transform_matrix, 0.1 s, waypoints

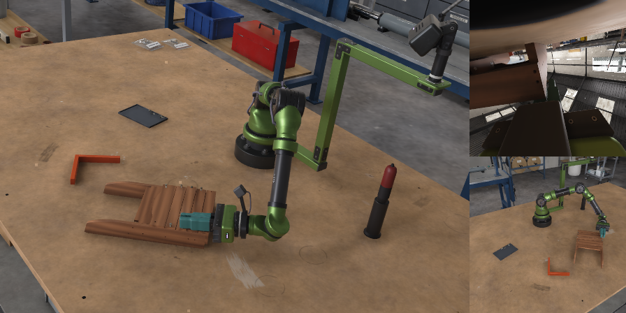R 471 242 839, 72 -68 -9, 69 73 0, 6. Camera 1159 1131 1696, -59 -63 -51, -77 62 11
matrix: -0.063 0.687 0.724 0.471 0.064 0.727 -0.684 0.242 -0.996 0.003 -0.090 0.839; gripper: 0.006

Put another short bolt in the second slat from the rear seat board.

matrix: -0.071 0.686 0.724 0.471 0.066 0.728 -0.682 0.240 -0.995 -0.001 -0.097 0.838; gripper: 0.000
